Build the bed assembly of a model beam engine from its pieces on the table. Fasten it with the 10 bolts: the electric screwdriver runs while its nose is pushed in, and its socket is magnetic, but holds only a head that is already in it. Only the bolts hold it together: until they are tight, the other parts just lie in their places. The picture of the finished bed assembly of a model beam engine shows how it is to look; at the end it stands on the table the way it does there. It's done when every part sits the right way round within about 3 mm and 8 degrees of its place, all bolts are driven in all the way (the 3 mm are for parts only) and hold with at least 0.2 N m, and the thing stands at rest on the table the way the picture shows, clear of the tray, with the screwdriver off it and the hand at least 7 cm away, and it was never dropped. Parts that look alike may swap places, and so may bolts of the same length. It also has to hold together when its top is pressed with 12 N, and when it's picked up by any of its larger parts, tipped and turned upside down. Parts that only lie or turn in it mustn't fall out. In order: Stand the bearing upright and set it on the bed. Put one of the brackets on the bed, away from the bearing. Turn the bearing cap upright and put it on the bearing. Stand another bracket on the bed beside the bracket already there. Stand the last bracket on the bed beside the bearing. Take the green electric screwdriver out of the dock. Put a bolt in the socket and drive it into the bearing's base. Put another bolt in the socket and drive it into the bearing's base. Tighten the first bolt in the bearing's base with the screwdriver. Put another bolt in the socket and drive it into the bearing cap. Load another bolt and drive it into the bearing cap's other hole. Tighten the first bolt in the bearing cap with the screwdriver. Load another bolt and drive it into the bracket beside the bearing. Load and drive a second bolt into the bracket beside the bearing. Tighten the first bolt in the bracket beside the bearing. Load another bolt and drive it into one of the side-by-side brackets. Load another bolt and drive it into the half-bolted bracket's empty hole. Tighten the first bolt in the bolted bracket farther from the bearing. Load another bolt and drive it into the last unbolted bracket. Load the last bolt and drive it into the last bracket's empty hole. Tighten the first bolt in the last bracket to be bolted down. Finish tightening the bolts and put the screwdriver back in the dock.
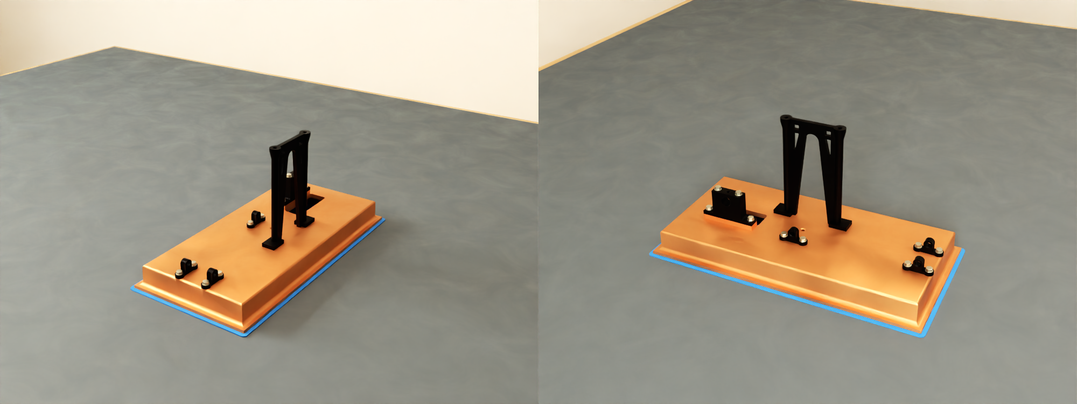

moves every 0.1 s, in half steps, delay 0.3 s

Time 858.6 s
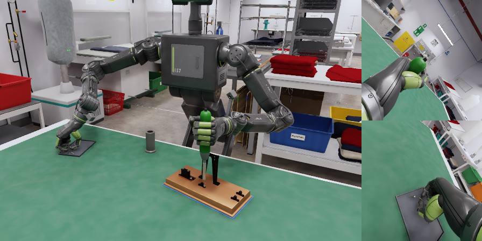C521 R382641518500600499413499451003t518534606i518560608m507543574r490540566l479539560e390573605 L503580445402493484483513598000t535437603i520464571m505465570r491470565l479471564e602603525

R500502500t500502500i500497499 Lm500490485
R502502500t500505500i501495500
hold
Ri501495500 Lm501490485
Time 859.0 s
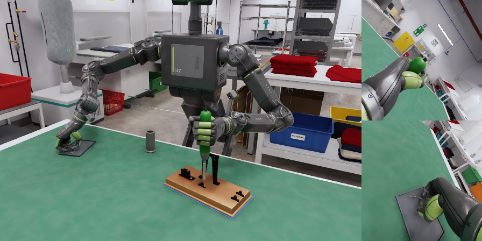C521 R382642518500600499413499451002t518534606i518559608m507543574r490540566l479539560e390573605 L503580445402493484483513598000t535437603i520464571m505465570r491470565l479471564e602603525

R502502502i500495500 Lr499487489
Rt500501500
Rt500499500i500500501 Ll499490484
R501504504t500501498i500499499m500500499r500500499l500500499
